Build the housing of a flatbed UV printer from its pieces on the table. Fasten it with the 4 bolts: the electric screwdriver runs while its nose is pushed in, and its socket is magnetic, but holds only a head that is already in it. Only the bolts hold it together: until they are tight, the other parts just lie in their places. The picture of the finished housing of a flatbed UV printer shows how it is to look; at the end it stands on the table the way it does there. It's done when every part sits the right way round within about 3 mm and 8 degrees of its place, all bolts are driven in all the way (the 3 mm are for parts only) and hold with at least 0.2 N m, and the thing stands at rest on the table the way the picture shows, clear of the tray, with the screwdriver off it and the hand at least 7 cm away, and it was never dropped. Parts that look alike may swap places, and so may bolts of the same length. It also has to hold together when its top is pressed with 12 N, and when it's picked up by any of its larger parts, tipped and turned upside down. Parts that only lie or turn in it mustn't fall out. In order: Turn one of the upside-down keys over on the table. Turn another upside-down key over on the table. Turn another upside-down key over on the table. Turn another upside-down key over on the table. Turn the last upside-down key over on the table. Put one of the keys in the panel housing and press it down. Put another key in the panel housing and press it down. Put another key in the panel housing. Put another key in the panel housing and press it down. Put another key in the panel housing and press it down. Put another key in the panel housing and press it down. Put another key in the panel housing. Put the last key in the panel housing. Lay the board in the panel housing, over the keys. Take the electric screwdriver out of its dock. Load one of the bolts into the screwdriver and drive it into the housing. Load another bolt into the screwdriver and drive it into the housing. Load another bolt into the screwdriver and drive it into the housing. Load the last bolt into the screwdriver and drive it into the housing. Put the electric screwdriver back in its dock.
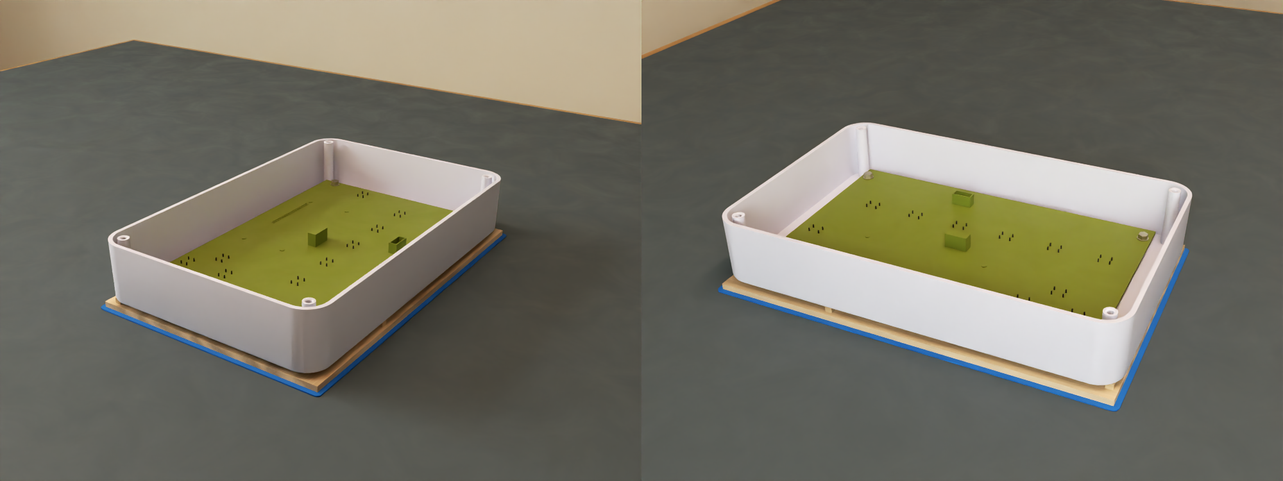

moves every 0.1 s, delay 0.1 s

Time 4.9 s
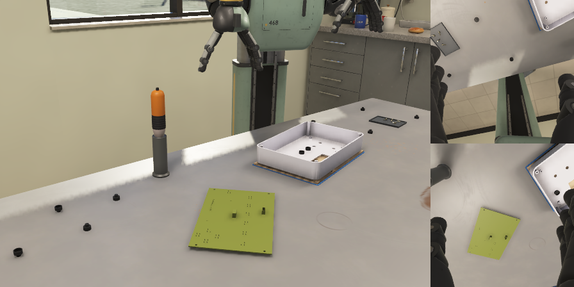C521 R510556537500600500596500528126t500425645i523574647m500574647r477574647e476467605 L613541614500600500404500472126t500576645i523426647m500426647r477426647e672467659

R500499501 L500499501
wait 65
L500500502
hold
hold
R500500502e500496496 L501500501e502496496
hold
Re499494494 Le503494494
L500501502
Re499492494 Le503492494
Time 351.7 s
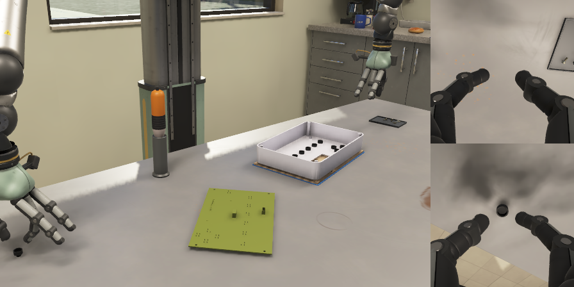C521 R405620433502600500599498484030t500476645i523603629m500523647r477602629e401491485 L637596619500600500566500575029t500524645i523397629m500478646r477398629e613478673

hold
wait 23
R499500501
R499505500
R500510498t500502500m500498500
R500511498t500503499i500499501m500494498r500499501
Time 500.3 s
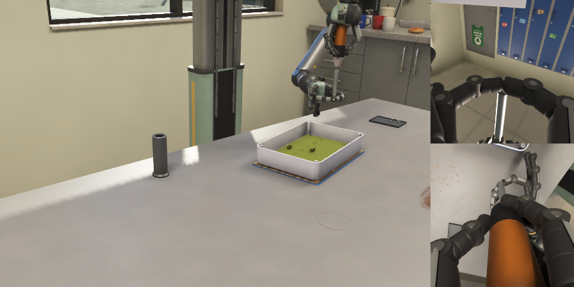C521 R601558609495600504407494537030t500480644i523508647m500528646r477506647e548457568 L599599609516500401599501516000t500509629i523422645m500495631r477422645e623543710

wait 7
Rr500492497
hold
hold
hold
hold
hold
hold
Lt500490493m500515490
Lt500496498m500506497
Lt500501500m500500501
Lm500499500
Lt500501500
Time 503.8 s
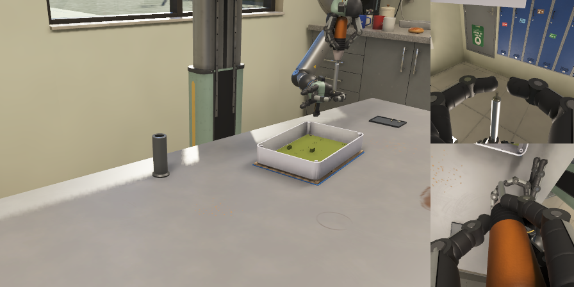C521 R598551603495600503407494536030t500480644i523508647m500527646r477506647e542451563 L599599610516500401599501516008t500514629i523398629m500488631r477397629e622543713

R481507456 L506501522506501496500e508488527
R481507456 L517503521513501492500
R481507456 L527504519519502489500
R482507455 L533505516523503487500
R482507455 L535506515524505487500
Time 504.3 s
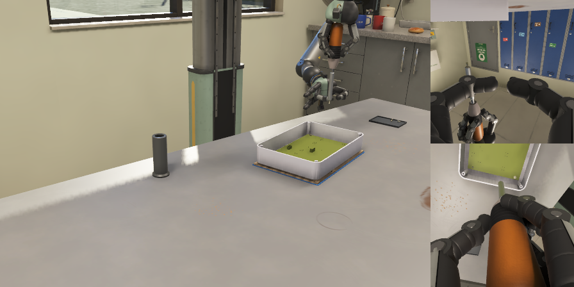C521 R589555581495600504407494536030t500480644i523508647m500527646r477506647e530452553 L606601620515516402598488513008t500514629i523398629m500488631r477397629e630534723

R480509454499500500500 L536506515525506488500
R480509455 L535505514525507488500
R481507456 L535505514524509489500
R481507455e483501492 L537506515524510490500
R482507455 L536506515524511490500
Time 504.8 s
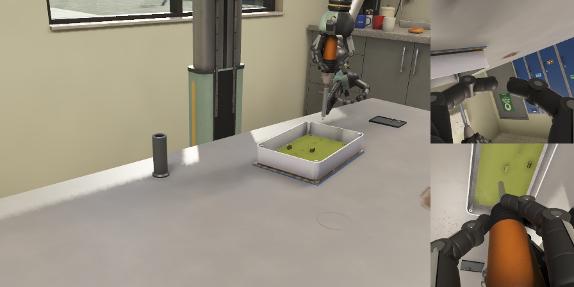C521 R579561553495600503407494536030t500480644i523508647m500527646r477506647e515455545 L628606629512559420591462486009t500514629i523398629m500488631r477397629e648507730

R482506455 L535506515524512491500
R482507456 L535506514525513493500
R482508458 L536506514525514494500
R485510465e493515496 L536506513524515495500
R489513476 L536507513524516496500
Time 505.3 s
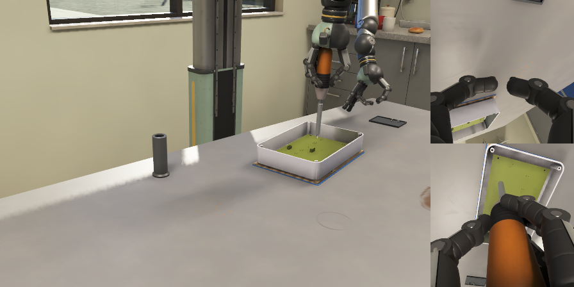C521 R570566531495600503407494537030t500480644i523508647m500527646r477506647e510457542 L646610636508584447579462451009t500514629i523398629m500488631r477397629e653496729

R493517486 L536507513524516497500e512498465
R496519494 L535507513523516499500
R498521499 L535508512523517500500
R498519501 L528511511520514501500
R499514501 L521512507515510502500
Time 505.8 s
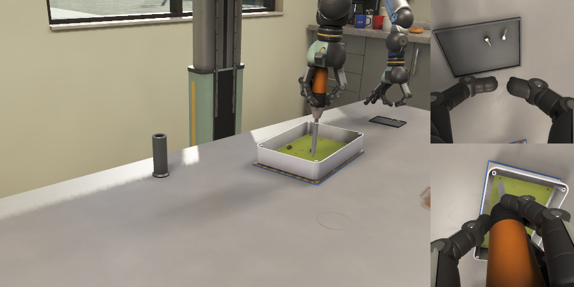C521 R567576523495600503407494536030t500480644i523508647m500527646r477506647e509465541 L667615645502599486556487418009t500514629i523398629m500488631r477397629e658495713

R498507501 L511515504509506501500
R498501501 L502516502
L498511502
hold
hold
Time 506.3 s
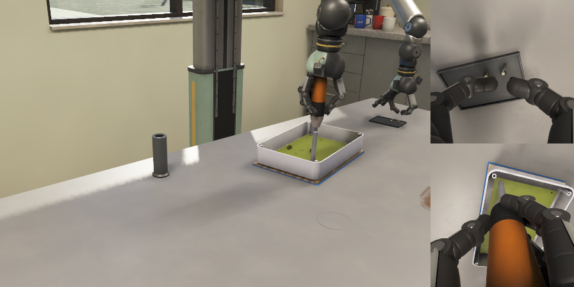C521 R567581523495600503407495537030t500480644i523508647m500527646r477506647e510468541 L673622647500600500548500412009t500514629i523398629m500488631r477397629e658499701

hold
hold
hold
hold
hold
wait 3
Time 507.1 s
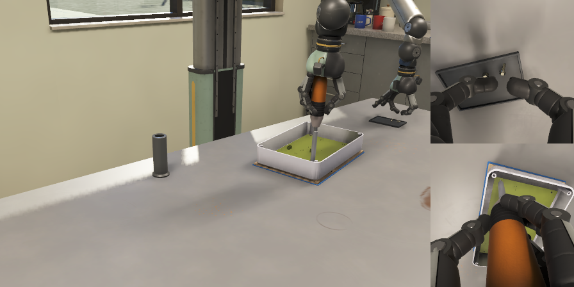C521 R567581523495600503407495537030t500480644i523508647m500527646r477506647e510468541 L673622647500600500548500412009t500514629i523398629m500488631r477397629e658499701

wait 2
R499499501
R499503501
R498506501
R498506501
R499504501
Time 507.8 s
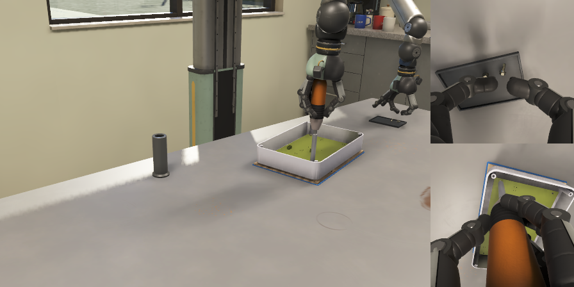C521 R567583524495600503407495537030t500480644i523508647m500527646r477506647e511469542 L673622647500600500548500412009t500514629i523398629m500488631r477397629e658499701

R499502501
hold
R498499501
hold
hold
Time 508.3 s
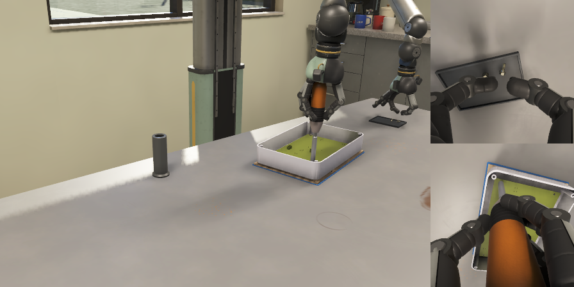C521 R567585524495600503407495537030t500480644i523508647m500527646r477506647e511470542 L673622647500600500548500412009t500514629i523398629m500488631r477397629e658499701

R498498501
R497498501
R498498500
R499498498
R500498499
R501498501
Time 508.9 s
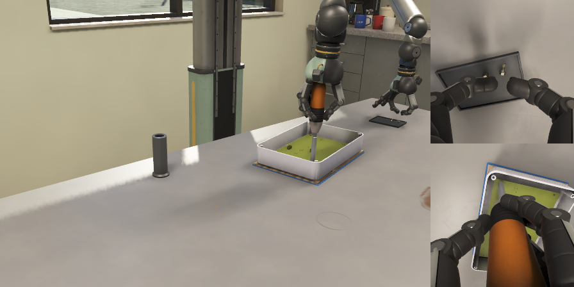C521 R567585523496600503407495537030t500480644i523508647m500527646r477506647e511471542 L673622647500600500548500412009t500514629i523398629m500488631r477397629e658499701

R501498502
R500498503
R498498503
R496498502
R495498500
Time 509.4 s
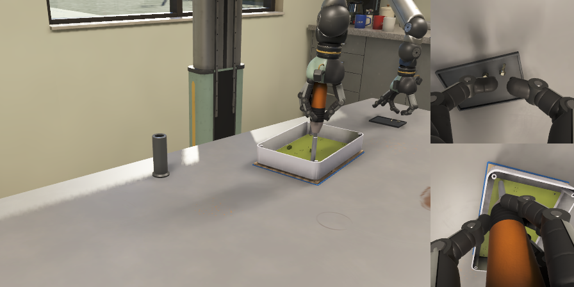C521 R568585524495600503407494537030t500480644i523507647m500527646r477506647e512471542 L673622647500600500548500412009t500514629i523398629m500488631r477397629e658499701

R496498498
R498498497e501507500
R501498499
R502499501
R500498502
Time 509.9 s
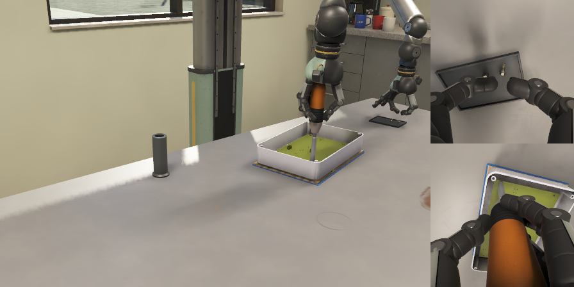C521 R567585523496600503407495537030t500480644i523507647m500527646r477506647e511472542 L673622647500600500548500412009t500514629i523398629m500488631r477397629e658499701

R498498502
hold
R498499501
hold
hold
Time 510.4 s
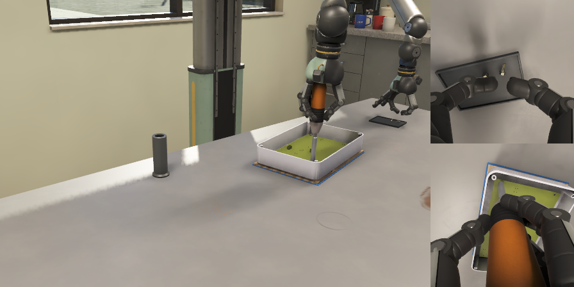C521 R567585524495600503407495537030t500480644i523507647m500527646r477506647e511472542 L673622647500600500548500412009t500514629i523398629m500488631r477397629e658499701

hold
hold
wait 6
R499499501
R499502501
R499503501
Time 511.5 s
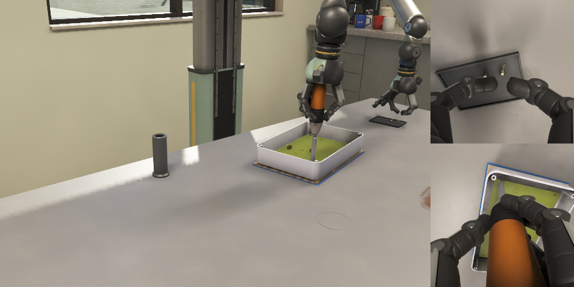C521 R567586524495600503407495537030t500480644i523507647m500527646r477506647e511473542 L673622647500600500548500412009t500514629i523398629m500488631r477397629e658499701

R499503500
R498504500
R498505501
hold
R498504501
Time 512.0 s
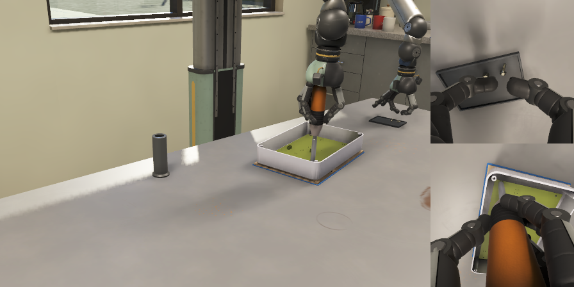C521 R567587524495600503407495537029t500480644i523507646m500527646r477506647e512474542 L673622647500600500548500412009t500514629i523398629m500488631r477397629e658499700

hold
R498504501
R498504501 L499499500
R498505501
hold
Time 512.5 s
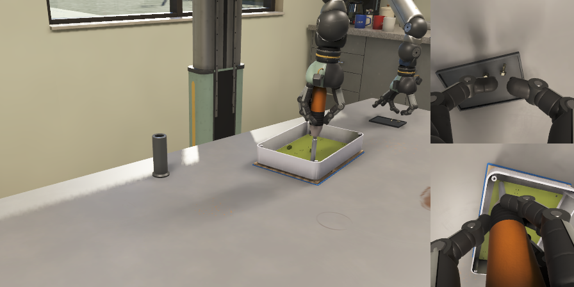C521 R568588524495600503407495537029t500480644i523507646m500527646r477506647e512474542 L673622647500600500548500412009t500514629i523398629m500488631r477397629e658499700

R498505501
R498506500
hold
hold
hold
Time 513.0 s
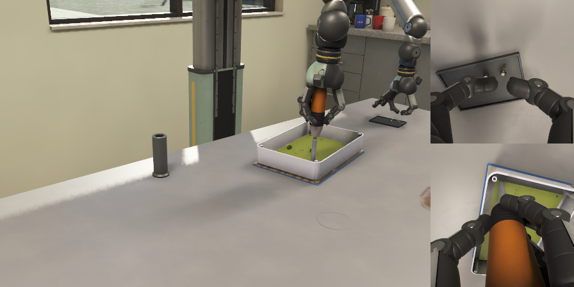C521 R568588523495600503407494537029t500480644i523507646m500527645r477506646e512474542 L673623647500600500548500412009t500514629i523398629m500488631r477397629e658499700

hold
hold
hold
hold
hold
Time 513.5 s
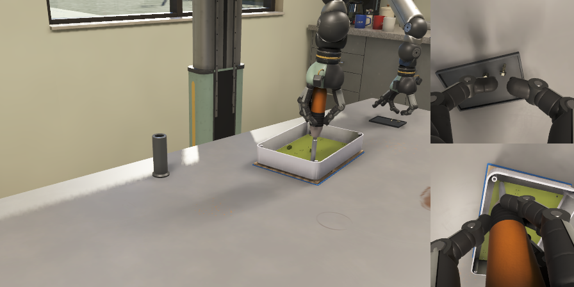C521 R568588523495600503407494537029t500480644i523507646m500527645r477506646e512474542 L673623647500600500548500412009t500514629i523398629m500488631r477397629e658499700

hold
hold
hold
hold
hold
